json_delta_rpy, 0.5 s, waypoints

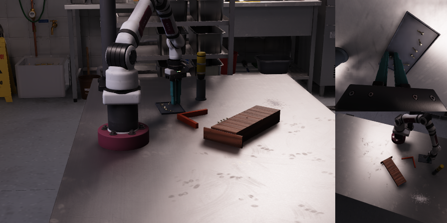R 204 389 21, 0 0 -100, -86 -51 0, 12. Camera 49 -1636 621, 6 95 -30, 100 -6 -1

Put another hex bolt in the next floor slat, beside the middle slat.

{"arm": {"position": {"x": -4.4, "y": -5.7, "z": -4.0}, "rotation": {"roll": 0.0, "pitch": 0.0, "yaw": 0.4}}}
